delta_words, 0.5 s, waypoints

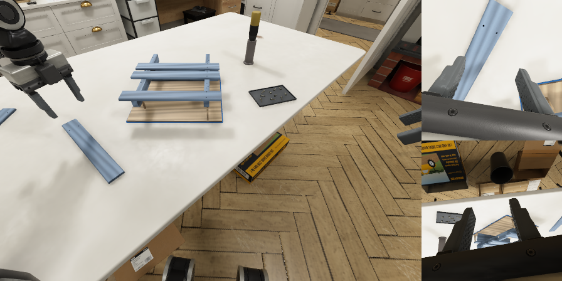R 341 216 218, -40 87 30, -61 0 -79, 47. L -387 300 386, 1 100 -1, 45 1 89, 69. Base. Head 7 49. Camera 401, 0 76 65, 100 0 0

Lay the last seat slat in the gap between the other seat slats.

R right 0 L left 25 down 20 near 5 cw 15 close 3 B500500500 E500500
